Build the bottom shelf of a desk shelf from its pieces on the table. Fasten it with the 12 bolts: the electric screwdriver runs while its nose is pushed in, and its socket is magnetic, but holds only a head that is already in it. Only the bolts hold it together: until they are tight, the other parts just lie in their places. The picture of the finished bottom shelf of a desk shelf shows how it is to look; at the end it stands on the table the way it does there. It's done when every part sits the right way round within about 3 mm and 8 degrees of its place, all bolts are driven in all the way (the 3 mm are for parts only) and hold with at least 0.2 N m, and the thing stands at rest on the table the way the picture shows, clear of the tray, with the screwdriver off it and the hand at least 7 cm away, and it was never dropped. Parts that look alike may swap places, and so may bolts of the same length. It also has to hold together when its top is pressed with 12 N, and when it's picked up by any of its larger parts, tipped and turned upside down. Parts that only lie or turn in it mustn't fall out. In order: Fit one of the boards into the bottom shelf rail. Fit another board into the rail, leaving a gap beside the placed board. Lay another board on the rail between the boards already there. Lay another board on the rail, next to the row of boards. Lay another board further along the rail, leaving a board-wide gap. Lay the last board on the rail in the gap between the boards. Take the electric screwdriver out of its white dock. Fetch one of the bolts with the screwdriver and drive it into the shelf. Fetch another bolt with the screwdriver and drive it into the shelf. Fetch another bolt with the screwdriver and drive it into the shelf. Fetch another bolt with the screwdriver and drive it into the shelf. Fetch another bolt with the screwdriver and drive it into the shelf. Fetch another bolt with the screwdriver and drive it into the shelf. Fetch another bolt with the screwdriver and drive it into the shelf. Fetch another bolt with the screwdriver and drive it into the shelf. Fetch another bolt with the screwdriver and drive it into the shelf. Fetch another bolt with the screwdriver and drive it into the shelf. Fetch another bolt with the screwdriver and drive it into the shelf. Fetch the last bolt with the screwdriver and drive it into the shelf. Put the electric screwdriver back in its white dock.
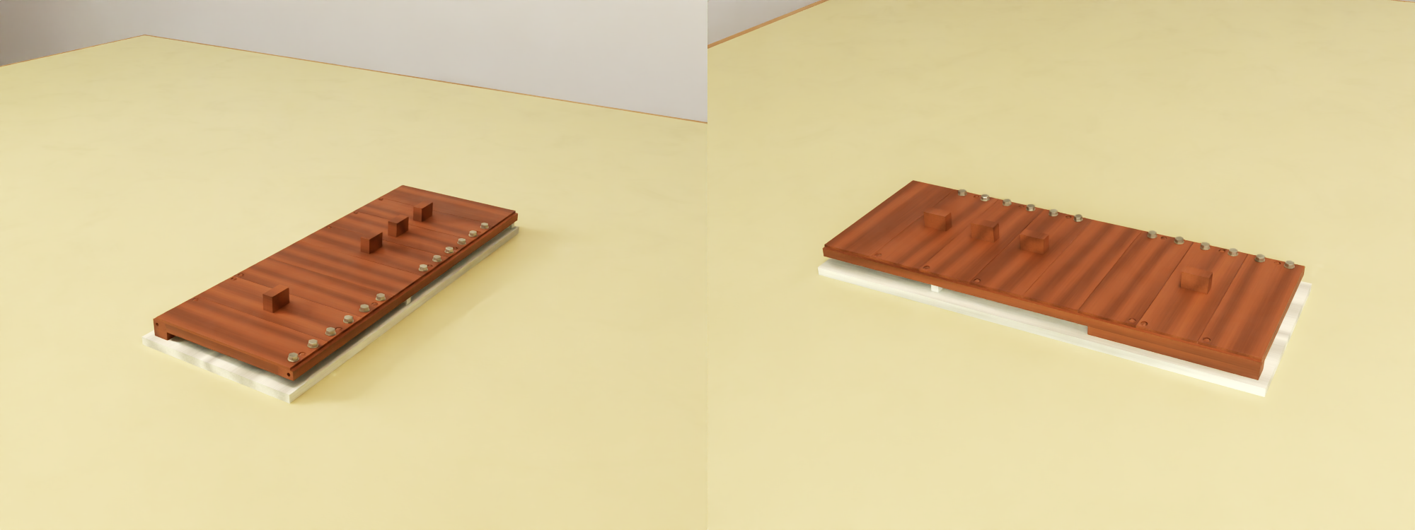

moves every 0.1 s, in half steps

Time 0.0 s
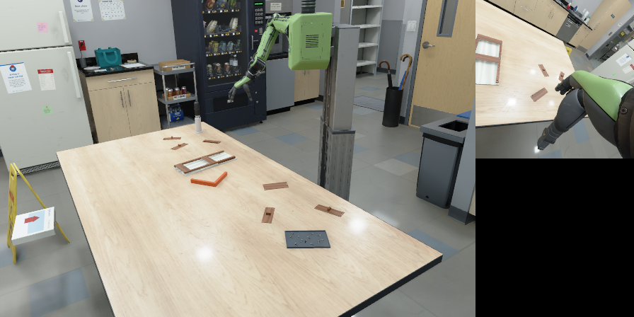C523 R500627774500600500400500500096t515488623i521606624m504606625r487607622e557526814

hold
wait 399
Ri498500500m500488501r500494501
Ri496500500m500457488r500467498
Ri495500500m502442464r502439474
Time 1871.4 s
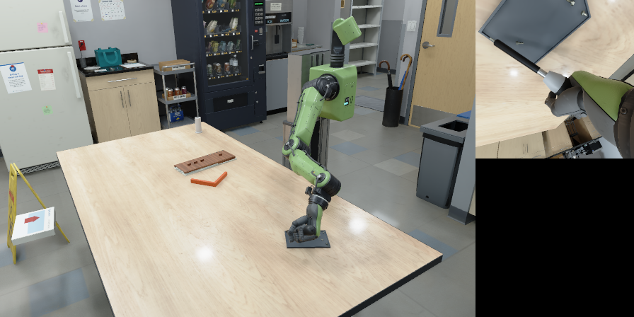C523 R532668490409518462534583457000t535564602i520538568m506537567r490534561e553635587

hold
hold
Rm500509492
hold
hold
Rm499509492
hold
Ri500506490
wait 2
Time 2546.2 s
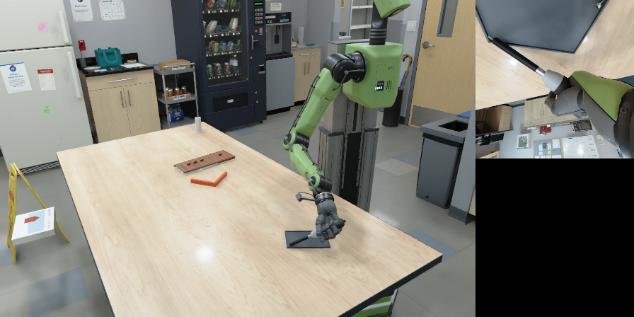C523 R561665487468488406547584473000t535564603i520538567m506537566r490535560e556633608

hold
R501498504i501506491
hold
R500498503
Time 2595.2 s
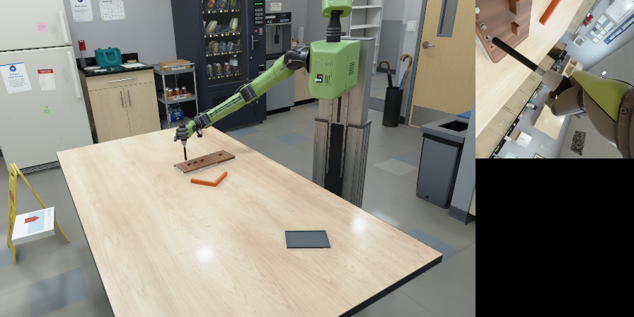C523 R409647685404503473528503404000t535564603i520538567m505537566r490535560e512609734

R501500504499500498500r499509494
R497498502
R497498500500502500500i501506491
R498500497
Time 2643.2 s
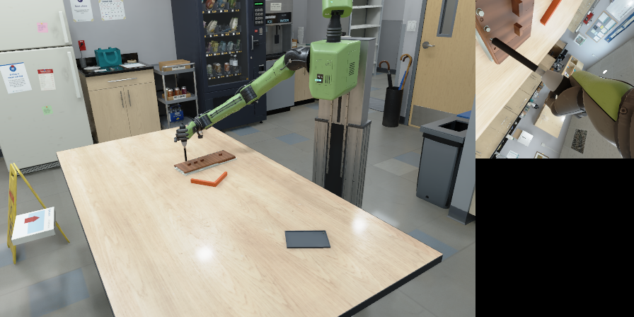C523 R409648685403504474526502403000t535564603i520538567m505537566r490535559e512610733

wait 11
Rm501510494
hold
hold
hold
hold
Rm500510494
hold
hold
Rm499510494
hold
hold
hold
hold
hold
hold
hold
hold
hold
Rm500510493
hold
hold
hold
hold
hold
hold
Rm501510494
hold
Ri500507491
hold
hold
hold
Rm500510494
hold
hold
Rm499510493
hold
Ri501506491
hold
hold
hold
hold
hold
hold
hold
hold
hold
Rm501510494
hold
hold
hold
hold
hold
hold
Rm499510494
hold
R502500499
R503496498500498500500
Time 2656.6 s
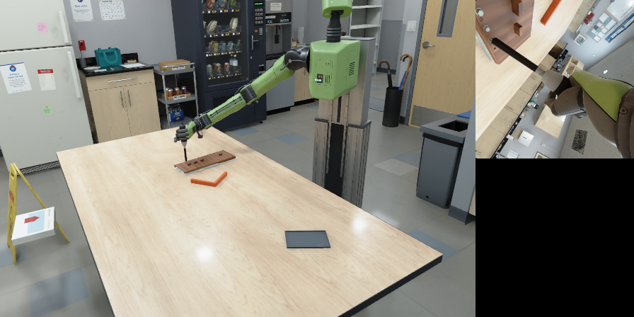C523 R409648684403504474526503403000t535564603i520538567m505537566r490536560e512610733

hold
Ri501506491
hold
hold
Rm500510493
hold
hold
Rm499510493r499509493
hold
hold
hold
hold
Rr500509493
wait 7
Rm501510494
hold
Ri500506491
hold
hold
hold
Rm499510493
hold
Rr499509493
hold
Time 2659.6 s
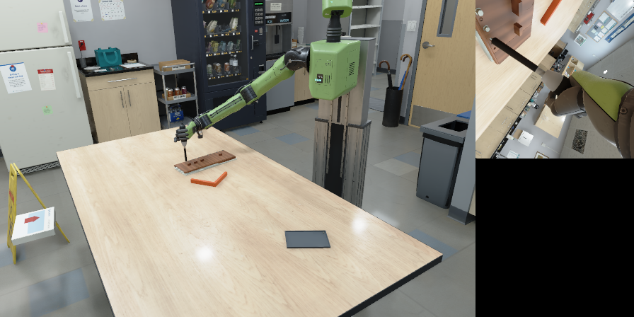C523 R409648684403504474526502403000t535564603i520538567m506537566r490535560e512610733

hold
hold
Ri501506491
hold
hold
hold
hold
hold
hold
Rm501511494
hold
hold
hold
hold
hold
Rm499510493
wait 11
R501500502
R501498502
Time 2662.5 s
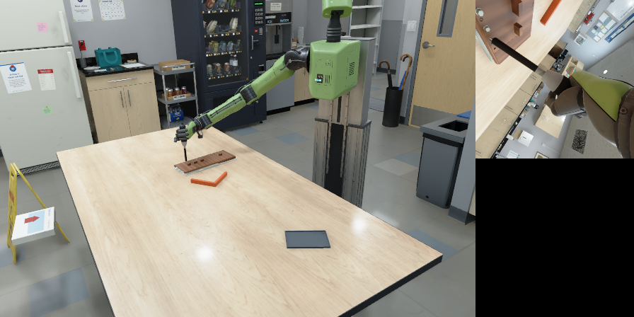C523 R409648685403504474526502403000t535564603i520538567m505537566r490535560e512610733

R500498503500500500500m501510494
hold
R502500499
R502500496
hold
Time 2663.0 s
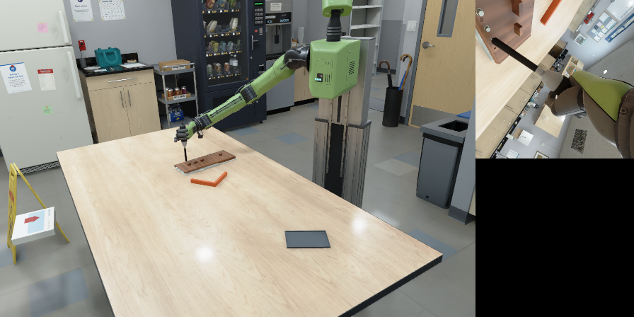C523 R410648685403503475526503403000t535564603i520538567m506537566r490535560e513609733

hold
R497500500m499510494
R492502503500502500500
R492502506500504500500
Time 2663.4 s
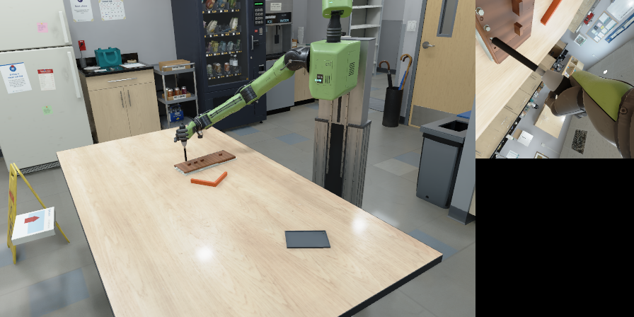C523 R409648685403504475525503403000t535564603i520538567m505537566r490535560e512610733

R495500504
R503500500500500500500
R510498500501496502500
R511498501500494503500
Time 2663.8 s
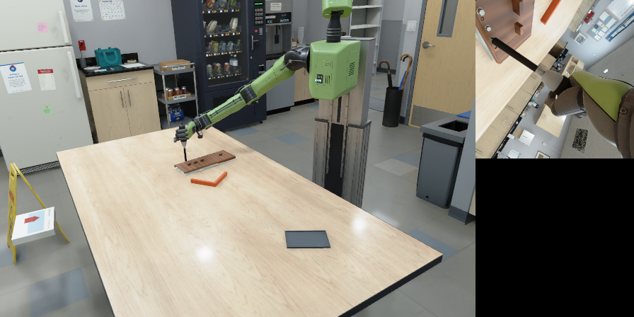C523 R409648685403504474526502403000t535564603i520538567m505537566r490535560e512610733

Rm500510493
R499500498500502500500
R492502493502506499500
R492504493
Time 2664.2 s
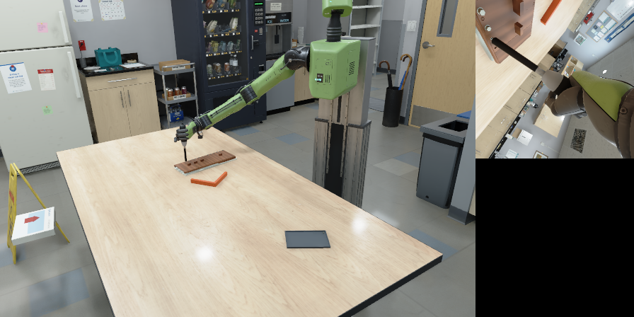C523 R409648685403503475525502403000t535564603i520538567m505537566r490535560e512610732

R495502496
R498502501
R500500503
R502500503498498501500
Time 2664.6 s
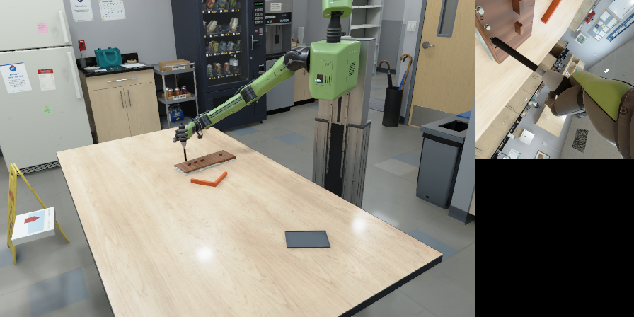C523 R409649685403504476524503403000t535564603i520538567m505537566r490535560e512610733

hold
hold
Rr499509494
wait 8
Rm500511494
hold
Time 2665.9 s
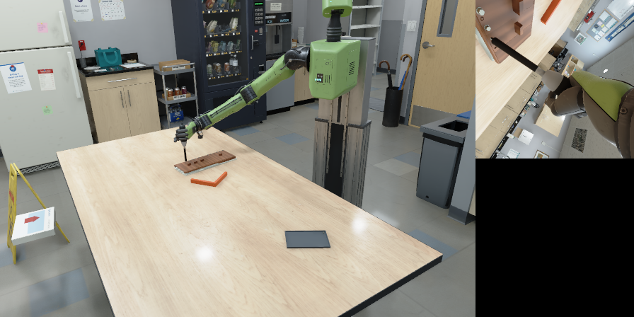C523 R409648685403503475525502403000t535564603i520538567m505537566r490535560e512610732

hold
Rr500509493
hold
hold
hold
R500502500
hold
hold
hold
Rm500510493
hold
hold
hold
hold
hold
hold
hold
Rr499509494
hold
Ri500507491
hold
hold
hold
hold
hold
hold
hold
hold
Rr499509493
Ri501506491
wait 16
Rr500509493
hold
hold
hold
hold
hold
Ri501506491
hold
hold
hold
R500502500500500500500
hold
Rr499509494
hold
hold
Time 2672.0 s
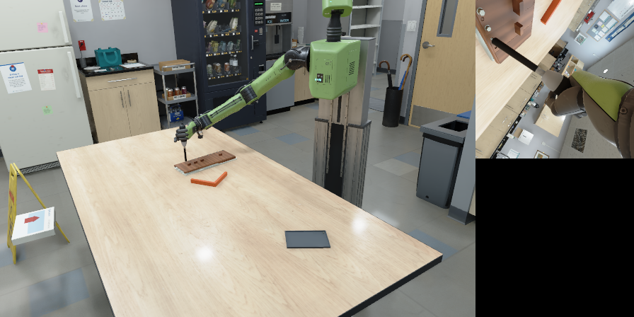C523 R409648685403504475525502403000t535564603i520538567m505537566r490535560e512610732

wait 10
R498504501
R498508501500502500500
R498510501500504500500
R498508501
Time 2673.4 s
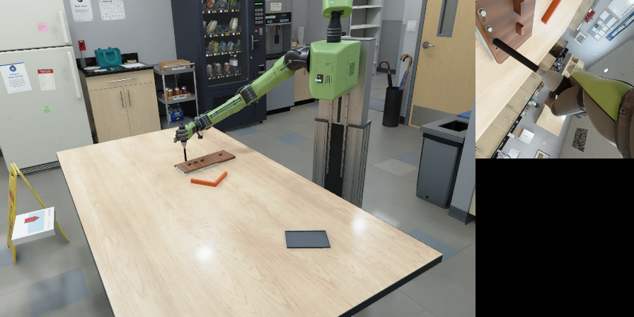C523 R409649685403504476524502403000t535564603i520538567m505537566r490535560e512610732

R498508501501502502500
hold
hold
hold
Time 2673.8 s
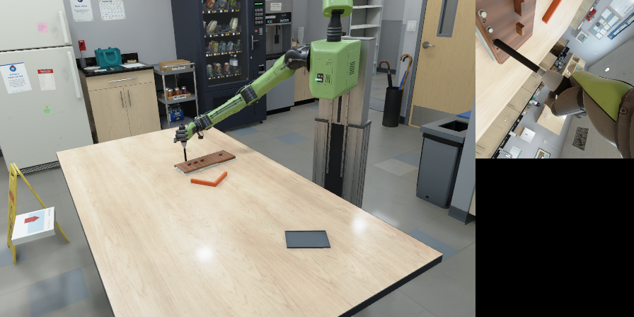C523 R409649685403504477523502403000t535564603i520538567m505537566r490535560e512610732

Ri500506491
Rr499509493
hold
hold
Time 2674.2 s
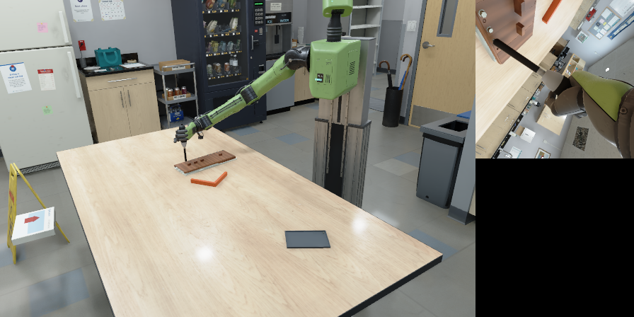C523 R409649685403504477523502403000t535564603i520538567m505537566r490535560e512610732

hold
R498506501
hold
R500508500i501506491
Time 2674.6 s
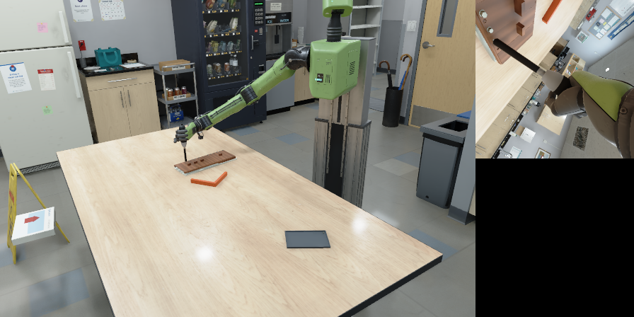C523 R409650685403504477523502403000t535564603i520538567m505537566r490535560e512610732

hold
hold
hold
hold
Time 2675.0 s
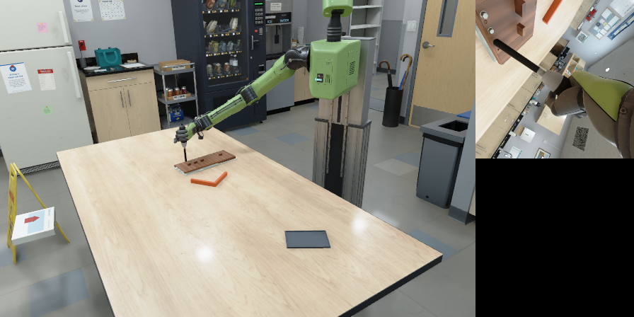C523 R409650685403504477523502403000t535564603i520538567m505537566r490535560e513611732

hold
hold
R498508501
hold
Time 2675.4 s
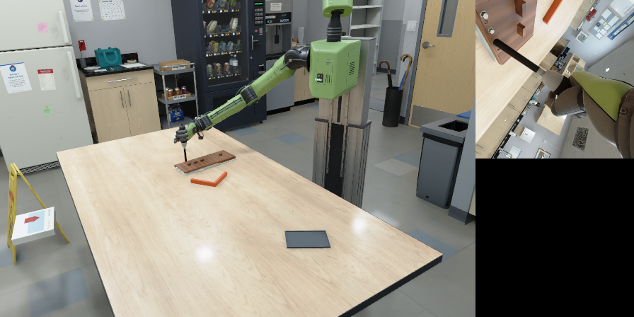C523 R409650685403504477523502403000t535564603i520538567m505537566r490535560e513611732

hold
R498506501501502502500
hold
Rr500509493
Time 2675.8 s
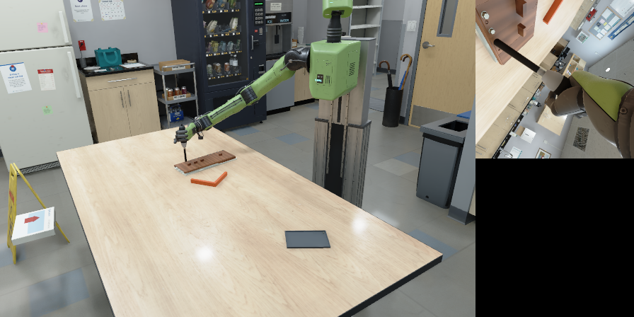C523 R409650685403504477523502403000t535564603i520538567m505537566r490535560e512611732

hold
hold
hold
hold
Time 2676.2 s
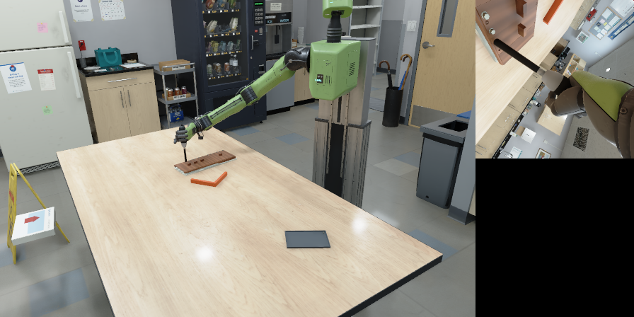C523 R409650685403504477523502403000t535564603i520538567m505537567r491536560e512611732

hold
hold
hold
hold
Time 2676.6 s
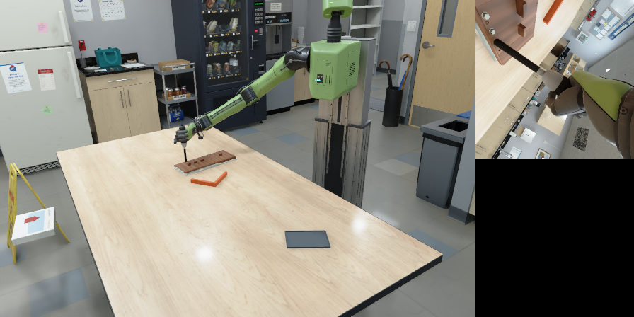C523 R409650685403504477523503403000t535564603i520538567m505537566r491535560e512611732

hold
hold
Ri501506490
Rr499509493
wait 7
R501502502500500503500
